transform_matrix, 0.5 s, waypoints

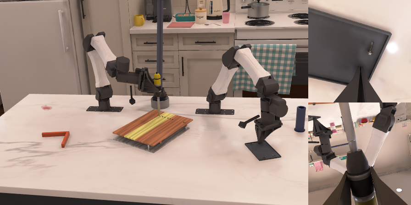R 218 32 939, -12 98 -17, -99 -12 0, 32. L 403 513 776, -4 8 -100, -89 -46 0, 1. Camera 2036 417 1634, -90 -20 -38, -19 98 -6
right matrix: 0.023 -0.993 -0.119 0.218 -0.171 -0.121 0.978 0.032 -0.985 -0.002 -0.172 0.939; gripper: 0.032
left matrix: 0.462 -0.886 -0.041 0.403 -0.882 -0.464 0.078 0.513 -0.088 0.001 -0.996 0.776; gripper: 0.001

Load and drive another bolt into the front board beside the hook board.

right matrix: 0.023 -0.993 -0.119 0.218 -0.171 -0.121 0.978 0.032 -0.985 -0.002 -0.172 0.938; gripper: 0.027
left matrix: 0.443 -0.896 -0.028 0.408 -0.892 -0.444 0.081 0.511 -0.085 -0.011 -0.996 0.782; gripper: 0.000
